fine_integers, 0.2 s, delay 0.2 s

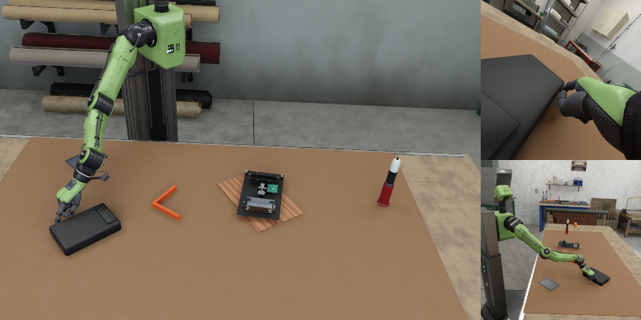R 451 -717 774, 2 -16 -99, 12 -98 17, 0, tips 33 78 94, 29 111 121, 5 40 64, -10 38 58. Base. Camera 1717 -1103 1953, -57 56 -60, 68 74 4
45108,-71709,77391,29691,1885,118,0,3256,7815,9446,2927,11083,12148,529,4027,6404,-974,3787,5826,0,0,0

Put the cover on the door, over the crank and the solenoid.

45422,-71855,77331,29659,2140,153,0,3264,7748,9498,3173,11322,12050,525,4069,6418,-978,3814,5881,0,0,-2
